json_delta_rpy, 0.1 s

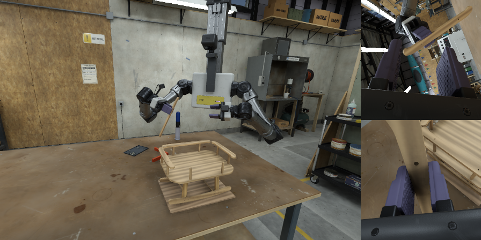R 545 -130 335, 0 91 -41, 100 2 4, 21. L 441 81 329, 1 -99 -10, 56 9 -82, 45. Base. Camera 1385 239 519, -91 -33 -25, -35 94 3

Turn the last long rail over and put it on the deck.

{"right": {"position": {"x": -2.7, "y": 18.7, "z": 11.4}, "rotation": {"roll": 3.1, "pitch": 5.8, "yaw": -1.8}, "grip": 0.17}, "left": {"position": {"x": 1.0, "y": -8.9, "z": 1.6}, "rotation": {"roll": -1.4, "pitch": -3.5, "yaw": -0.2}}}
